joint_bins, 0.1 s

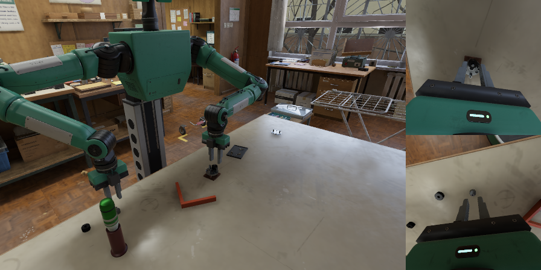R joints 55 86 -87 122 -110 64 -139, 376 -449 72, 0 0 -100, 0 100 0, 22. L joints 64 15 -89 100 63 -88 3, 477 -34 71, 0 0 -100, 99 13 0, 31. Torso joints 674. Base. Camera 1014 -663 602, -62 64 -45, 72 69 -2

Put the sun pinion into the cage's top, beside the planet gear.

125 125 127 124 126 125 130 51 128 128 128 128 128 128 128 71 128 128 128 128
